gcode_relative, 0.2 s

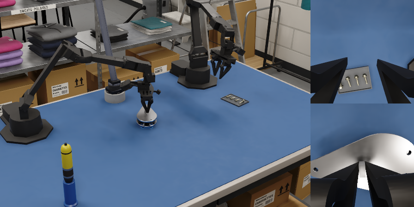R 263 7 53, 0 0 -100, 85 -52 0, 7. L 306 382 145, -1 -19 -98, -99 11 -1, 40. Camera 1790 -1032 1016, -73 52 -45, 58 82 1

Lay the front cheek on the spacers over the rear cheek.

T1 G91 G1 X0.1 Y-0.8 Z-2.5 A0.0 B0.0 C0.0 S2.9
T2 G91 G1 X0.0 Y0.0 Z0.0 A0.0 B-0.1 C0.0 S40.4
